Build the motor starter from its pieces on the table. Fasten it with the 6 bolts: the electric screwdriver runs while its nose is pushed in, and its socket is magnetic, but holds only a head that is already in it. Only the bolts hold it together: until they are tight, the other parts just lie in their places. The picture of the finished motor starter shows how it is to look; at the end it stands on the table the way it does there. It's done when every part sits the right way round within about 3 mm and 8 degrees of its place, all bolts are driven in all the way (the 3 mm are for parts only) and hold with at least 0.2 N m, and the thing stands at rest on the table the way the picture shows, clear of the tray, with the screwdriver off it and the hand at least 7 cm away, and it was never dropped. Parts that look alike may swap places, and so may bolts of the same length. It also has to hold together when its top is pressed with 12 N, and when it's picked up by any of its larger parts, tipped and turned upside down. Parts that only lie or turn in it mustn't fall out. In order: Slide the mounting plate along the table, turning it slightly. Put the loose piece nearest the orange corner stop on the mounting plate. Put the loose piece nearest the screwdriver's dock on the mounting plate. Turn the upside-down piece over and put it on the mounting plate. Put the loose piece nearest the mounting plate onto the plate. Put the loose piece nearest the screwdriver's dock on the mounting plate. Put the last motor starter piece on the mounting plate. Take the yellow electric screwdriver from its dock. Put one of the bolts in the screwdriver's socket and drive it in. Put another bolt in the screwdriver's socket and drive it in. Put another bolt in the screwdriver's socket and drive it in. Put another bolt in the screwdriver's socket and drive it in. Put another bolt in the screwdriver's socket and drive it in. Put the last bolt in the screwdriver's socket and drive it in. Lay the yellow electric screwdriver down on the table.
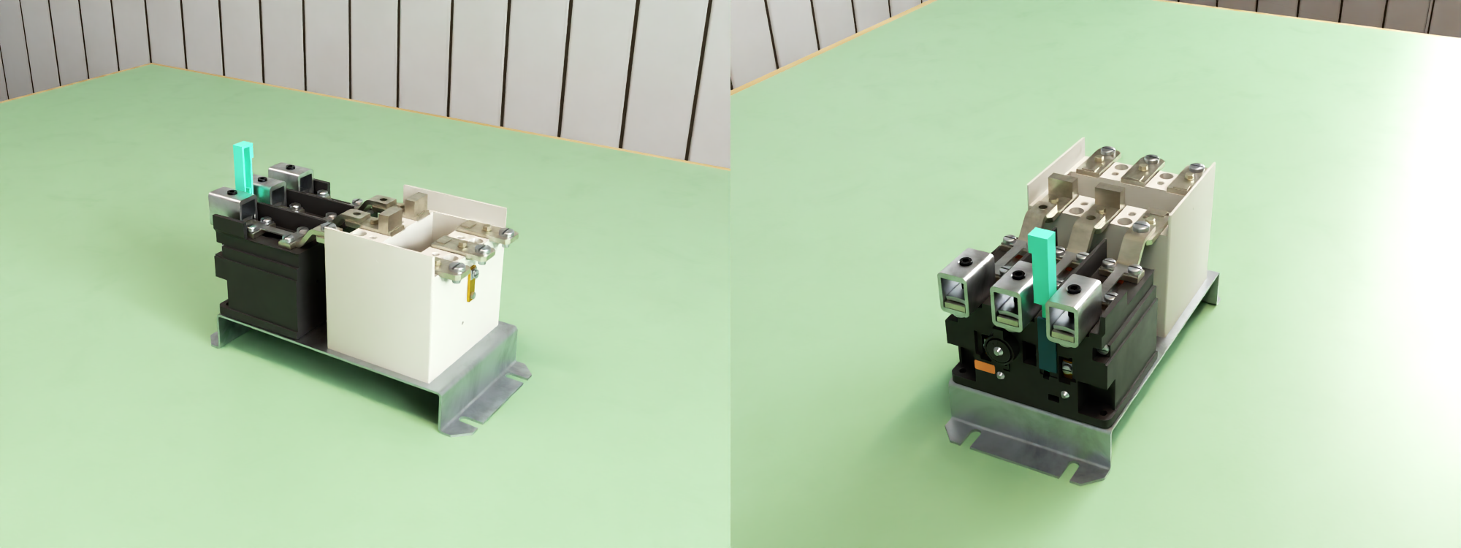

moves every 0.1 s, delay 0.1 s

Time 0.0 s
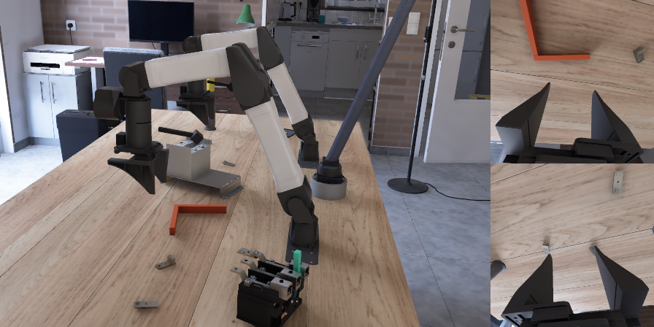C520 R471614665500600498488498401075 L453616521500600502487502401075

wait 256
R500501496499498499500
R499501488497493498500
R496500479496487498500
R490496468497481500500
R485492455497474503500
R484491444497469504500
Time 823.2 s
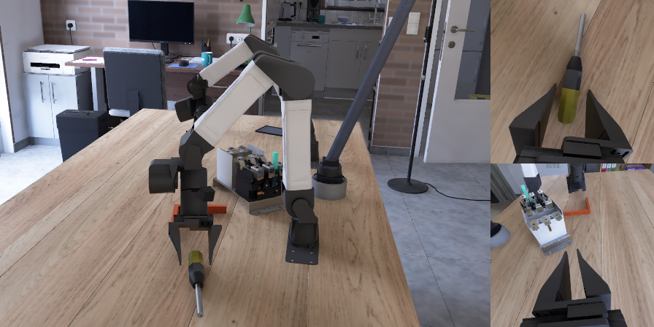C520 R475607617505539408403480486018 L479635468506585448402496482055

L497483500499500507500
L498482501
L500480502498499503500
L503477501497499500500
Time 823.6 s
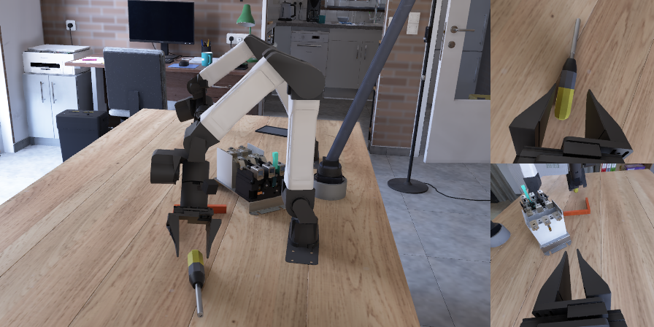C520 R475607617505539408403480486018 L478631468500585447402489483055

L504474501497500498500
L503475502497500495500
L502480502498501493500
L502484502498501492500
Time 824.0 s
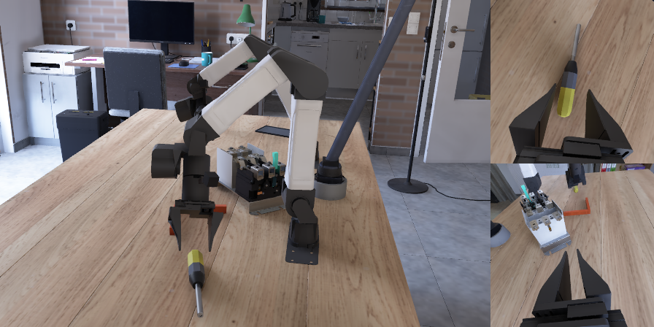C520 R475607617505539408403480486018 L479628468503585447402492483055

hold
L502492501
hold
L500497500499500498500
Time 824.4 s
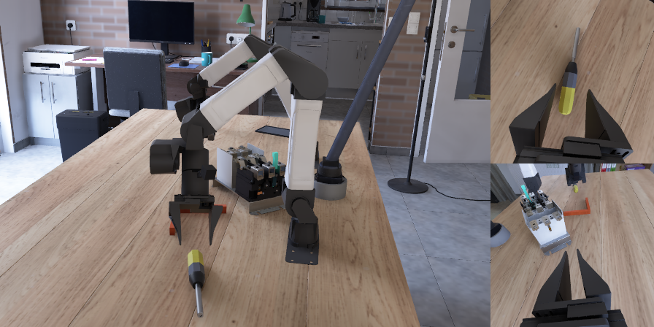C520 R475607617505539408403480486018 L480625469506585447401496483055

L499498500500500499500
L499498500500500500500
hold
hold
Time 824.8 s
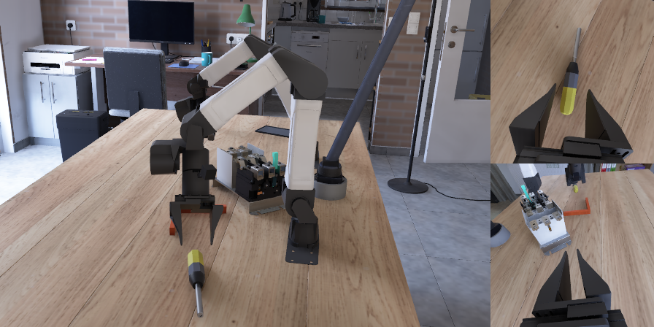C520 R475607617505539408403480486018 L480625469507585447401497483055

hold
hold
hold
hold
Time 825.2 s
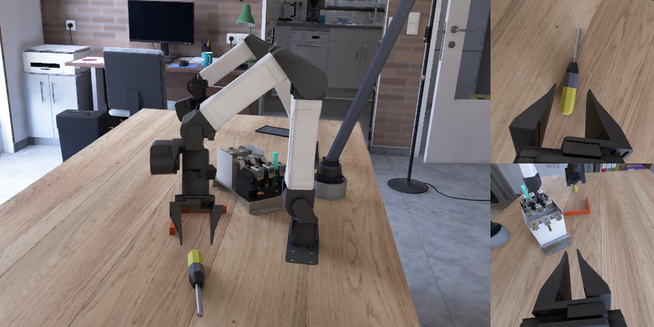C520 R475607617505539408403480486018 L480625469507585447401497483055

done
